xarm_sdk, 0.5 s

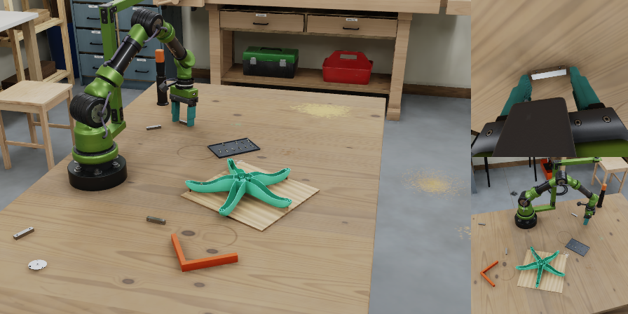R 112 443 19, -4 -10 -99, 91 -41 0, 63. Camera 788 -1380 809, -23 87 -44, 97 25 -1
arm.set_servo_cartesian([112.1, 442.6, 19.5, 179.9, 6.0, 65.9])
arm.set_gripper_position(568)

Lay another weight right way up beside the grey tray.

arm.set_servo_cartesian([112.3, 442.6, 15.0, 180.0, 6.0, 65.9])
arm.set_gripper_position(396)
